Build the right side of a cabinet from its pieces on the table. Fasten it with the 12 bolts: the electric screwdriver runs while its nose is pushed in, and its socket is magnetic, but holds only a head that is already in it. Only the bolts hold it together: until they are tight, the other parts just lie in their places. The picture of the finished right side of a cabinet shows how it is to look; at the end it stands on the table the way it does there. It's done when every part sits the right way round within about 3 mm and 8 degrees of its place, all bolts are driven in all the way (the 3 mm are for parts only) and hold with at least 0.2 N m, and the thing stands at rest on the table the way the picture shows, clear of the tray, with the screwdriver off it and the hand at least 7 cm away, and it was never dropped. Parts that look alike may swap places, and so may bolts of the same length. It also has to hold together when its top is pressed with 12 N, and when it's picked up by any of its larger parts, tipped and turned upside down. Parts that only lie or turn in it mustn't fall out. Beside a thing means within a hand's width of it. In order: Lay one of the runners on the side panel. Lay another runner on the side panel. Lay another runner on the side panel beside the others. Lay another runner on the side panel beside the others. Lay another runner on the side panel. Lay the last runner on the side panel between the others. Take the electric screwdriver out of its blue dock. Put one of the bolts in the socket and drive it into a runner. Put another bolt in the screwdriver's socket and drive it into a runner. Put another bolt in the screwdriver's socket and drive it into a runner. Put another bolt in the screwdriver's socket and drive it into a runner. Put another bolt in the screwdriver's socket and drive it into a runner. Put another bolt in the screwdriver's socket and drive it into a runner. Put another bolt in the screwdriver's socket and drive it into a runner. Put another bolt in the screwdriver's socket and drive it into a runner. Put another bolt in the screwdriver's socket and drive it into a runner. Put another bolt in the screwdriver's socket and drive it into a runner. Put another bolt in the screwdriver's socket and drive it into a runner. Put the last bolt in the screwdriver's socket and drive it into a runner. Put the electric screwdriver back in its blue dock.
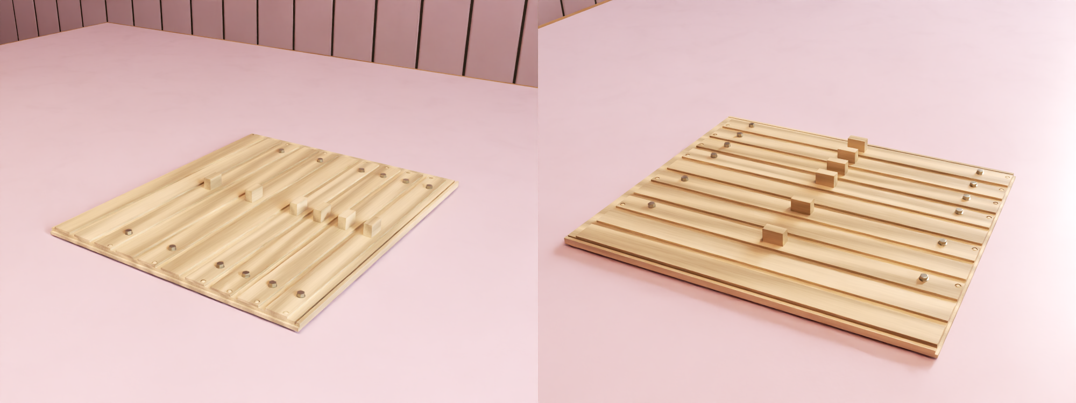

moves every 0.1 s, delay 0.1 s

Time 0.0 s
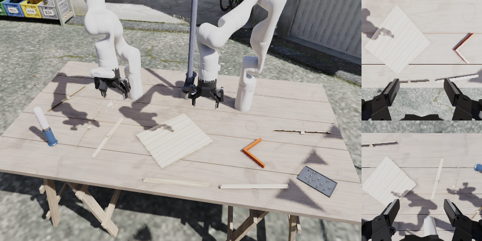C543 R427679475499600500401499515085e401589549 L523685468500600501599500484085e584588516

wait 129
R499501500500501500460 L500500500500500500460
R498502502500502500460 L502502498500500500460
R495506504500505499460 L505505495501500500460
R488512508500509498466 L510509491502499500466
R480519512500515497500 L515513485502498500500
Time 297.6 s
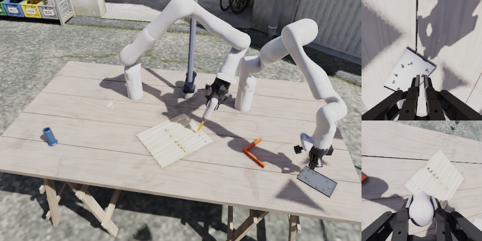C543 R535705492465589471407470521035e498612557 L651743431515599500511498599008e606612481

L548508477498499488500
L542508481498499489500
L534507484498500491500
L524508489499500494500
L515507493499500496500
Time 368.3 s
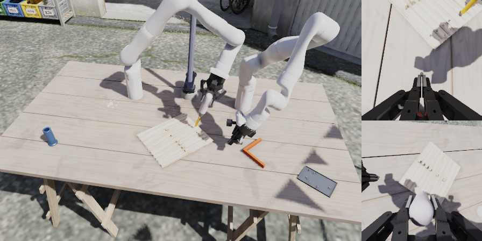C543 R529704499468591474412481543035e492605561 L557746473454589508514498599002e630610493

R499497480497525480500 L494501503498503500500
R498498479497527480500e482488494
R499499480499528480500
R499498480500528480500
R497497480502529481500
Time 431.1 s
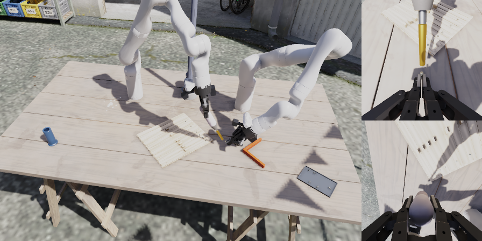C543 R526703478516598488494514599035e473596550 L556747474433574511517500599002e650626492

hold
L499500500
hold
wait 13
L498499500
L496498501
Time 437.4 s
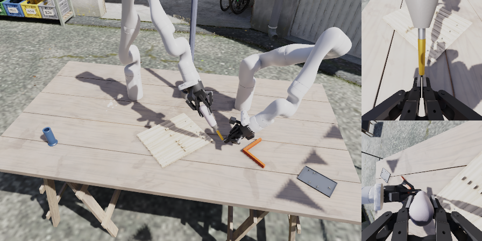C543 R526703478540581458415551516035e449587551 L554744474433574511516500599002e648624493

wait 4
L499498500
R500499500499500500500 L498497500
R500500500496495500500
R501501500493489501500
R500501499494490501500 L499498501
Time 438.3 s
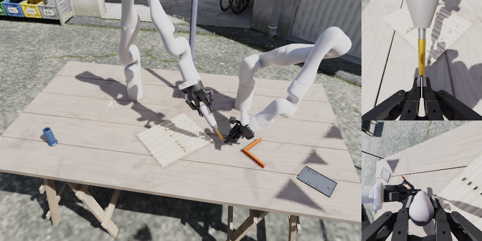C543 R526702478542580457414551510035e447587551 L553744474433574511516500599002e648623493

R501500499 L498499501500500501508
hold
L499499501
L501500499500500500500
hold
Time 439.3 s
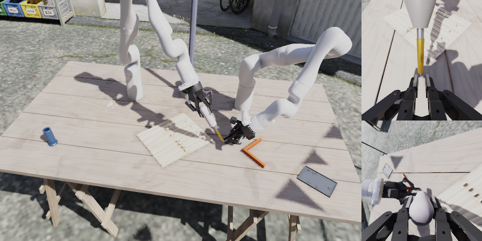C543 R527703477544579457413550502035e447587550 L556744473433573511516500599014e650624494

L508502499
L505501499
hold
hold
hold
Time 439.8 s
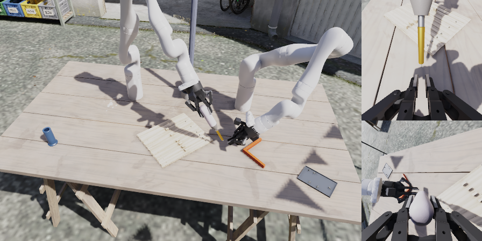C543 R527703477544579457413550502035e447587550 L559745473433573511516500599014e652625495

hold
hold
hold
hold
hold
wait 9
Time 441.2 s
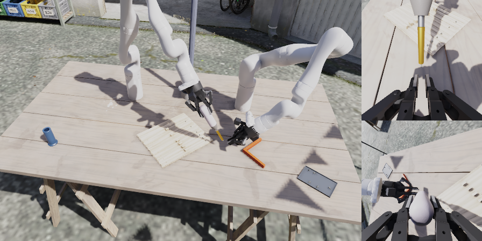C543 R527703477544579457413550502035e447587550 L559745473433573511516500599014e652625495

hold
hold
hold
hold
hold
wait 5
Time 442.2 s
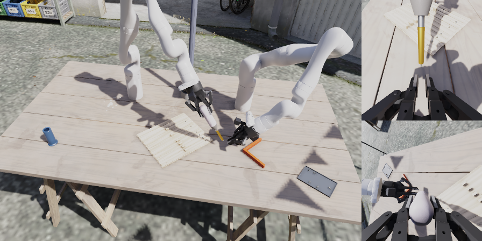C543 R527703477544579457413550502035e447587550 L559745473433573511516500599014e652625495

hold
hold
hold
hold
hold
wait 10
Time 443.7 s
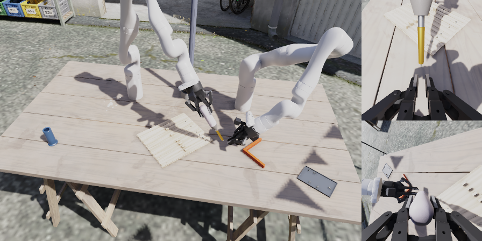C543 R527703477544579457413550502035e447587550 L559745473433573511516500599014e652625495

hold
hold
hold
hold
hold
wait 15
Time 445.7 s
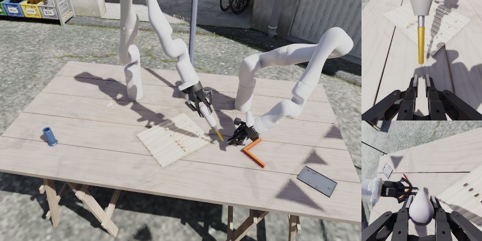C543 R527703477544579457413550502035e447587550 L559745473433573511516500599014e652625495

hold
L500500500500500500497
R499498500 L501499499500500499507e495495500
R498497500 L504497498501499499500
R493496498 L511494494501498497500
R488496496500501500500 L519492489502496495500
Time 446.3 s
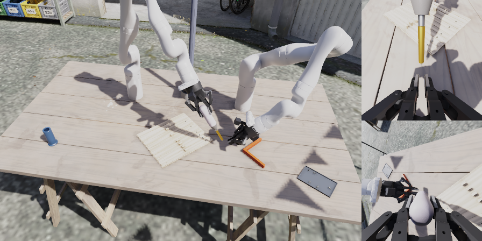C543 R526702477544579457413550502035e446587550 L560744472434574511515499599011e650622496

R478495490501502501500 L529491483504494493500
R470494486502502502500 L537491479505493491500
R460495480502502503500 L544492475505492490500
R456498478503503504500 L547494474505491489500
R452500475503504504500 L550497472505490488500
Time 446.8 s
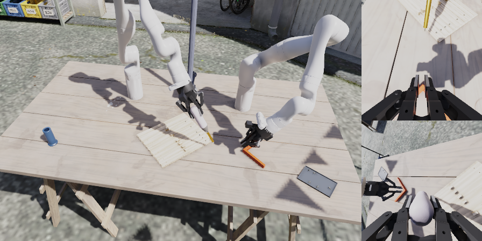C543 R511700471539582458411546506035e434586547 L578739462444582509502491600011e642612501

R451501474503504504500 L549499472505490488500
R451501473503504504500 L550502473504489488500
R452500474502503505500 L550504474503489488500
R453500474502504504500 L549505474503489488500
R455500476502504504500 L550505474503489488500
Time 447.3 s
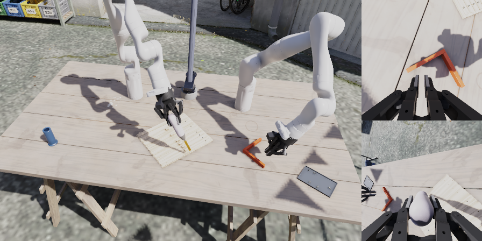C543 R485701457529587460408538514035e423588542 L605739448461592506480485597011e637610498

R460502479502503504500 L550506474502489488500
R466504483501503503500 L550506473502488488500
R476507488501502502500 L548506473501488488500
R485506492 L548506474501488488500
R493504497500501501500 L548507475500488489500e492512482
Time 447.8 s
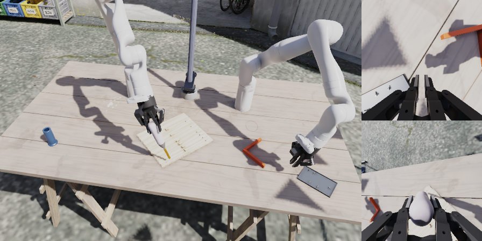C543 R468703448523589461407532520035e418590538 L631742434480598503457488590011e634615490

R496501499 L547508475500489489500
L543509477499490490500
R500499500 L535510480499491491500
L526510486499494494500
L516510491499496496500
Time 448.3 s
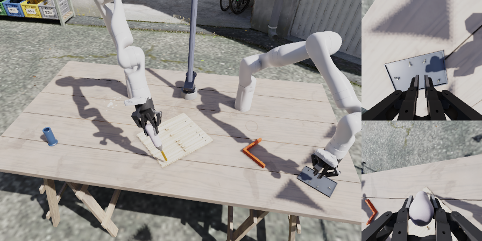C543 R467704447522589461407531520035e419590537 L653747422496600501440497580011e633623482

L509507495
L502505498
L500502499
hold
hold
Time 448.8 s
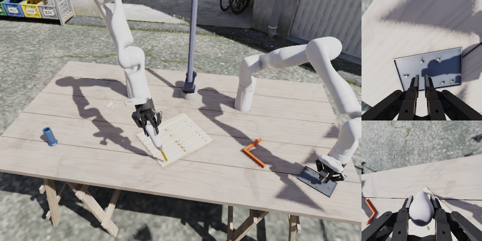C543 R467705447522590461407531520035e419590537 L656749420499600500438499578011e633625481

hold
hold
L500500500
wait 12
R500500501 L499500499
R499502503 L497501498500501500500
R498504505 L494502495500503500500
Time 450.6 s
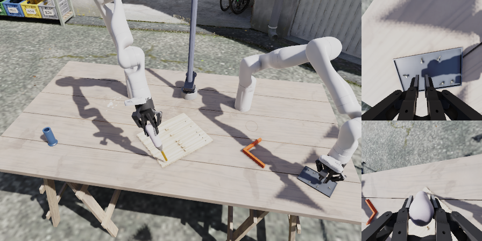C543 R467705448522589461407531520035e419590537 L656749420499600500438499579011e633625480

R497504505 L489503491500506500500
R497504503 L488503490500506500500
R498502501 L491505492500505500500
R499502500501500500500 L496506497
R499502500 L497507498
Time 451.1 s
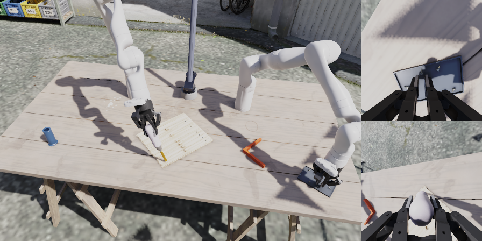C543 R466707449522590461407531520035e418590537 L651752416499600500445499583011e631627478

L498505499
R500501500 L500504500
L501502500
R500500500500500501500
R502499501500500502500
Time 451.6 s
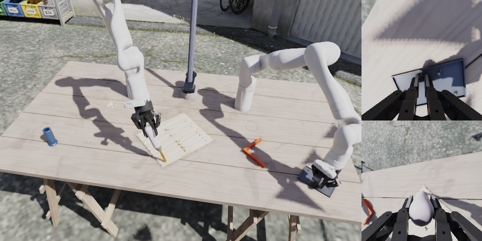C543 R466708449521590461407531521035e418591537 L651753416499600500445499583011e631628477

R507498500501500505500
R512497499501500508500
R516497499502500511500
R518497498502500512500
R521497497502500513500
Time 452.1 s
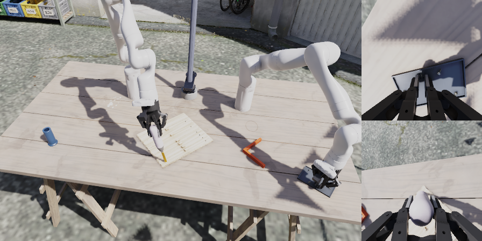C543 R472707448509593463404517521035e431591535 L651753416499600500445499583011e631628477

R521498497502500512500
R518499498501500510500e532508492
R513500498501500507500
R508501499500500504500
R504501500500500502500
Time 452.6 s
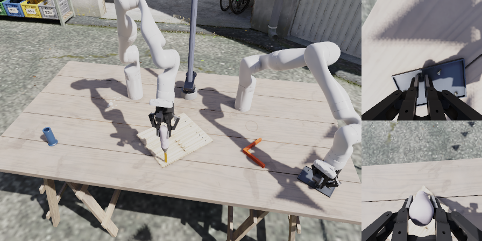C543 R480707447493594466402500522035e444595531 L651753416499600500445500583011e631628477

hold
hold
hold
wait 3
R500502500 L500502500500500500495
R500504500 L500502500500500500495
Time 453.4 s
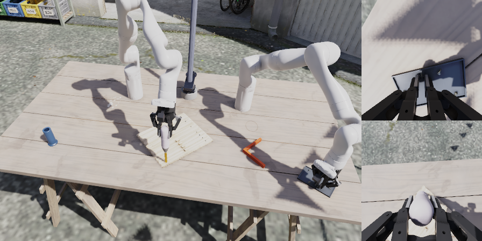C543 R481707447492594465402500522035e445595531 L651753416499600500445500583011e631628477

R500506499 L500501500500500500495
R500506499 L500502501500500500492
hold
R499505500
R499505500 L500501501
